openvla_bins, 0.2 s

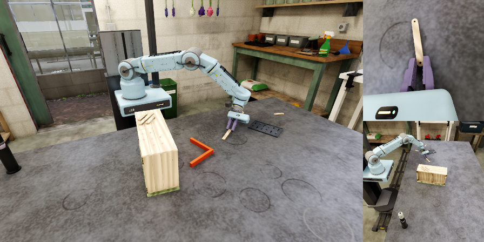R 244 35 985, -40 87 -28, -85 -24 48, 14. Base. Camera 521, -2 -88 -48

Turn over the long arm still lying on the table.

127 123 124 133 129 126 42 128 128 128
